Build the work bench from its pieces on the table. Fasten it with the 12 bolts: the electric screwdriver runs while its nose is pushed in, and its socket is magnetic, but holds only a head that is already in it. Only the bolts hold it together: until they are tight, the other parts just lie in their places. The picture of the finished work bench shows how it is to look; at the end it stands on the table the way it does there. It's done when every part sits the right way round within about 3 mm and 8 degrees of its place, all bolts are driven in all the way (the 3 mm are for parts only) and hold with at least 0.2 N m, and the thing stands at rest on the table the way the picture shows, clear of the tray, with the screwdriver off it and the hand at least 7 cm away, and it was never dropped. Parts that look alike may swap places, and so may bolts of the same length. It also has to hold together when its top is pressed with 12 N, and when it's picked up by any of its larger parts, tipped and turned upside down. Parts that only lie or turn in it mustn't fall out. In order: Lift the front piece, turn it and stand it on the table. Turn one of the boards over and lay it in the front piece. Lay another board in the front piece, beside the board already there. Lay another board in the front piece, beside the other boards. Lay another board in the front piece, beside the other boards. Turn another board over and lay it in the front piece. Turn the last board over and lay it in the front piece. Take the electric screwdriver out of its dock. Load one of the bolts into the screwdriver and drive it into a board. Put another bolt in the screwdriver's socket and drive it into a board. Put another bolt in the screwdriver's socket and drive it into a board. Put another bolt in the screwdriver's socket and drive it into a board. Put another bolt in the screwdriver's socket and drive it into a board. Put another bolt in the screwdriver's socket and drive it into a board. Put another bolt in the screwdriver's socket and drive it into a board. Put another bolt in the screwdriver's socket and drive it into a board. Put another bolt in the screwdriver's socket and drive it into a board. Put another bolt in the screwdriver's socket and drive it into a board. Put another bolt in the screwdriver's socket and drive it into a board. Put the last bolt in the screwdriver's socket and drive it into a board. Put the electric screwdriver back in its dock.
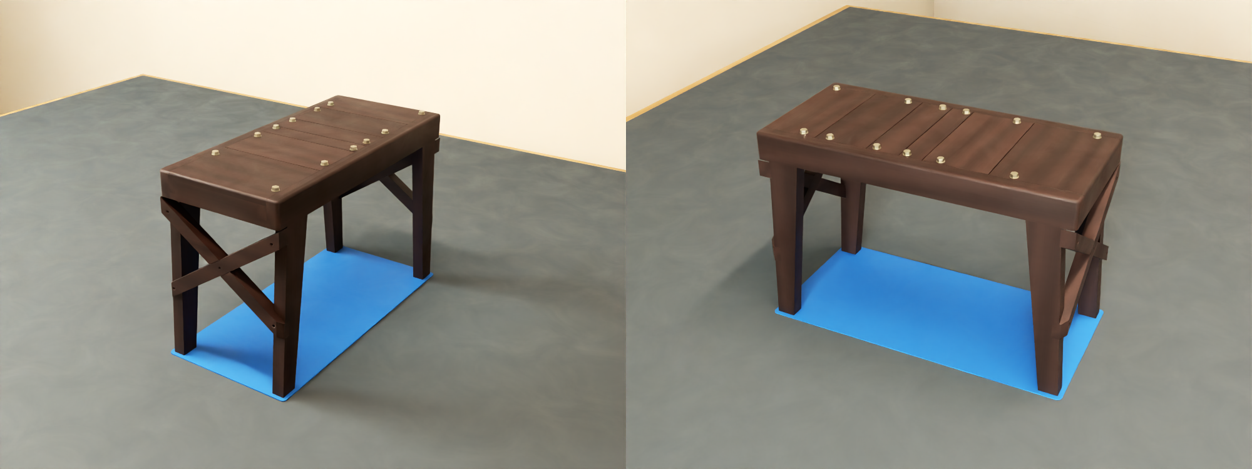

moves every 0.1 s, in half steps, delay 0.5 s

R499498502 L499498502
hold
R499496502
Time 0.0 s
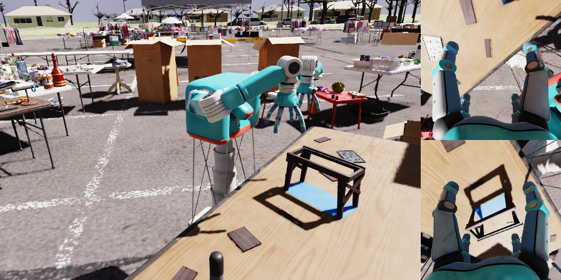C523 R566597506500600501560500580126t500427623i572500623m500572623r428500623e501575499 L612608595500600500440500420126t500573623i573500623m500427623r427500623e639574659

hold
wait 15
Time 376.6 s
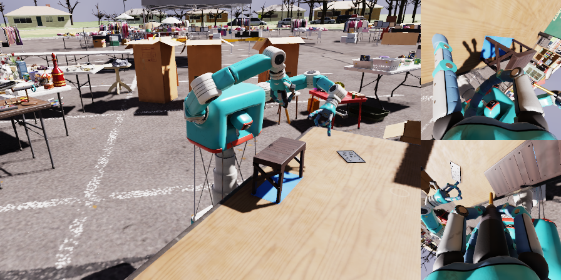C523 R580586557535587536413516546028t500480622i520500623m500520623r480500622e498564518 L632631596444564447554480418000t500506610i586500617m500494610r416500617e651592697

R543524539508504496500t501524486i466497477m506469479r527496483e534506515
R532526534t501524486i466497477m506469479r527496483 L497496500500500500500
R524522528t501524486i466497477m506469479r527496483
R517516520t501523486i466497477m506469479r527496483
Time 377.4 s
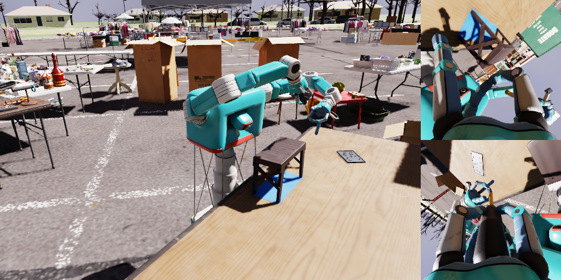C523 R604591577546575546421511561027t500480622i520500623m500520623r480500622e515567524 L626626595437547439570501428000t500506610i586500617m500494610r416500617e650594700

Rt501523486i466497477m506469479r527496483
Rt501523486i466497477m506469479r527496483
Rt501524486i466497477m506469479r527496483
Rt501524486i466497477m506469479r527496483
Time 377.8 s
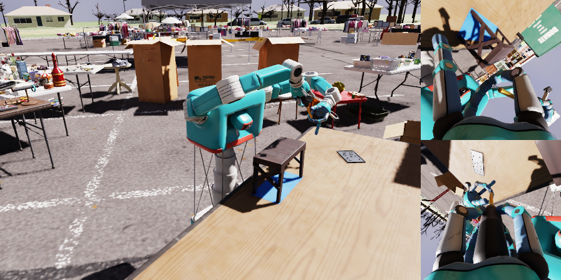C523 R606595579546575546422511561027t500480622i520500623m500520623r480500622e517567525 L626626595437547439570500428000t500506610i586500617m500494610r416500617e650594700

Rt501523486i466497477m506469479r527496483
Rt501523486i466497477m506469479r527496483
Rt501524486i466497477m506469479r527496483
Rt501524486i466497477m506469479r527496483
Rt501523486i466497477m506469479r527496483
Rt501523487i466497477m506469479r527496484
Rt501523486i466497477m506469479r527496483
R499496502502504501500t501524486i466497477m506469479r527496483
R502500501510518510500t501524486i466497477m506469479r527496483
R506504502519530519500t501523486i466497477m506469479r527496483
R510506503524538525500t501523487i466497477m506469479r527496484
R510508503526540526500t501523486i466497477m506469479r527496483
R508508503520534520500t501524486i466497477m506469479r527496483
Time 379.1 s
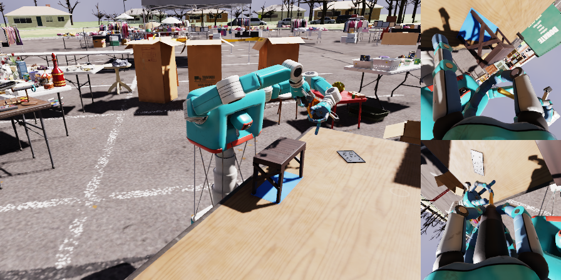C523 R606594579547575546422511561027t500480622i520500623m500520623r480500622e517567525 L626626595437547439570500428000t500506610i586500617m500494610r416500617e650594700

R506504505513522512500t501524486i466497477m506469479r527496483 L499494502
R504502505507510507500t501523487i466497477m506469479r527496484
R502500504t501523487i466497477m506469479r527496484
R500500503t501523487i466497477m506469479r527496484
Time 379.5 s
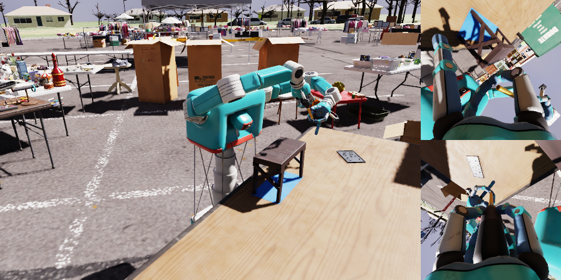C523 R608597579546576546438490578027t500480622i520500623m500520623r480500622e518566527 L626626595437547439570500428000t500506610i586500617m500494610r416500617e650594700

R499498504t501523487i466497477m506469479r527496484
R499498504t501523486i466497477m506469479r527496483
Rt501523486i466497477m506469479r527496483
Rt501523487i466497477m506469479r527496484
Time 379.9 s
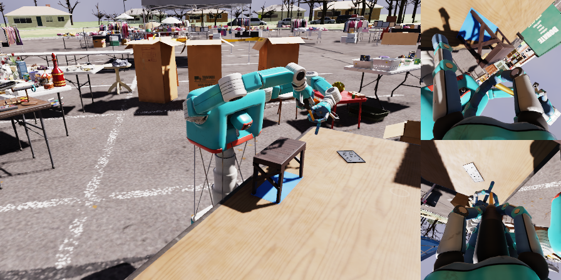C523 R610598580546576546451478584027t500480622i520500623m500520623r480500622e519566528 L626626596437547439570500428000t500506610i586500617m500494610r416500617e650594700

R500496503t501523487i466497477m506469479r527496484
Rt501523487i466497477m506469479r527496484
R499494504t501523487i466497477m506469479r527496484
Rt501523487i466497478m506469479r527496484
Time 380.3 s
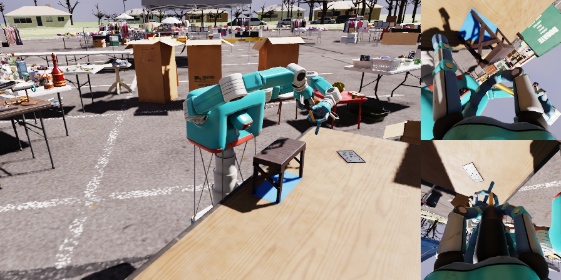C523 R610599580546576546451478584027t500480622i520500623m500520622r480500622e519566528 L626626596437547439570501428000t500506610i586500617m500494610r416500617e650594700

R499492504t501523487i466497478m506469479r527496484
Rt501523487i466497478m506469479r527496484 L499498502
Rt501523487i467497478m506469479r527496484
Rt501523487i466497478m506469479r527496484
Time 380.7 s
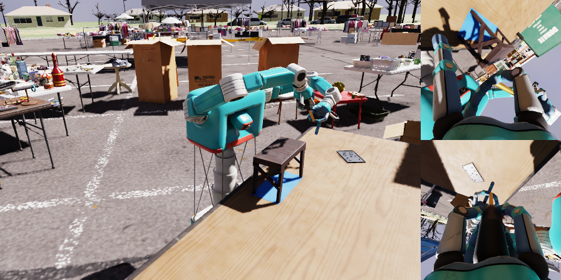C523 R611599580546576546451478584027t500479623i520500623m500520622r480500622e520566528 L626626596437547439570500428000t500506610i586500617m500494610r416500617e650594700

R499496502t501523487i466497478m506469479r527496484
Rt501523487i466497478m506469479r527496484
R497496500t501523487i467497478m506469479r527496484
R497496500t501523487i466497478m506469479r527496484
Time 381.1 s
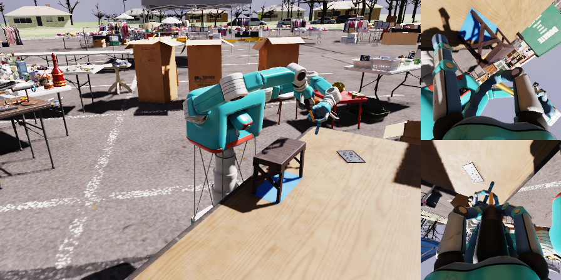C523 R611599581546576546451478585027t500479623i520500623m500520623r480500622e520566529 L626626596437547439570500428000t500506610i586500617m500494610r416500617e650594700

Rt501523487i466497477m506469479r527496484
Rt501523487i466497477m506469479r527496484
Rt501523487i466497478m506469479r527496484
Rt501523487i466497478m506469479r527496484
Rt501523487i466497478m506469479r527496484 Lr499500500
Rt501523487i466497478m506469479r527496484 Li504500497m500502499r498500499
Rt501523487i466497478m506469479r527496484 Lt500499500r498500499
Rt501523487i466497478m506469479r527496484 Li505500496r498500499
Rt501523487i466497478m506469479r527496484 Lr497500498
Rt501523487i466496478m506469479r527496484 Li504500497
Rt501523487i466496478m506469479r527496484
Rt501523487i466496478m506469479r527496484 Lr498500499
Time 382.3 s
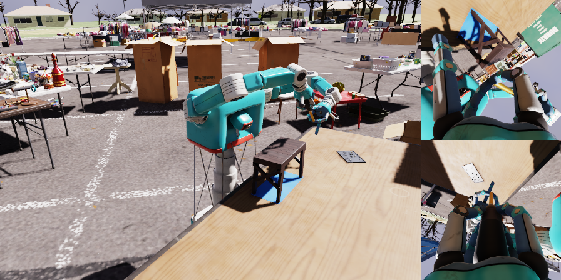C523 R611599580546576546451478584027t500480623i520500623m500520623r480500622e520566529 L626626596437547439570500428000t500506611i588500616m500494610r414500616e650594700

Rt501523487i466496478m506469479r527496484 L498498503
Rt501523487i466496478m506469479r527496484 L499500504
Rt501524486i466496478m506469479r527496484 L504506508i501500499m500501499
Rt501524486i466496478m506469479r527496484 L510514510r499500499
Rt501523487i466496478m506469479r527496484 L512518511
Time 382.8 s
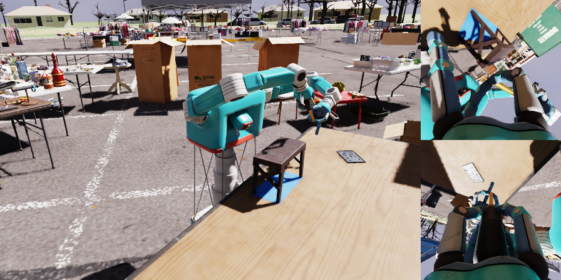C523 R611599580546576546451478584027t500480623i520500623m500520623r480500622e520566529 L626626596437547439570500428000t500506611i591500613m500494610r411500614e650594700

Rt501523487i466496477m506469479r527496484 L513518509
Rt501523486i466496477m506469479r527496484 L508514506m500501500r501500500
Rt501524486i466496477m506469479r527496484 Lr501500500
Rt501524486i466496477m506469479r527496484 L497492500
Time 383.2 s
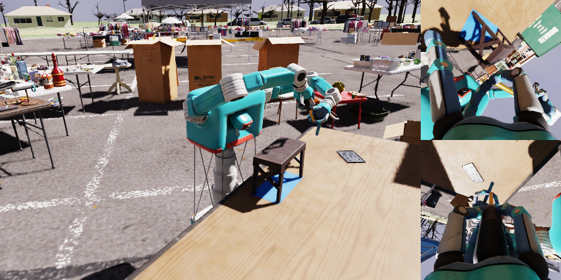C523 R611599580546576546451478584027t500480622i520500623m500520623r480500622e520566529 L627628597437547439570500428000t500506611i591500613m500494610r410500614e650595701

Rt501523487i466496478m506469479r527496484 Lr499500500
Rt501523487i466496478m506469479r527496484
Rt501523487i466496478m506469479r527496484
Rt501524486i466496477m506469479r527496484 Lr500500499
